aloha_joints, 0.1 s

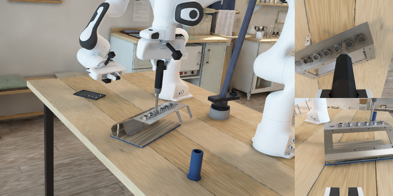R joints -62 27 46 139 45 77 29, 440 -290 159, -25 94 -22, 97 26 0, 10. L joints -19 -14 50 132 13 57 -67, 471 97 307, 0 -1 -100, 100 0 0, 28. Camera 1229 1119 595, -54 -78 -31, -83 55 8
[-0.334, -0.238, 0.869, 2.307, 0.221, 0.998, -1.173, 0.35, -1.081, 0.477, 0.795, 2.418, 0.779, 1.341, 0.510, 0.12]

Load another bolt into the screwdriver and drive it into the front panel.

[-0.334, -0.240, 0.868, 2.306, 0.221, 1.000, -1.173, 0.00, -1.081, 0.477, 0.795, 2.418, 0.779, 1.341, 0.511, 0.12]
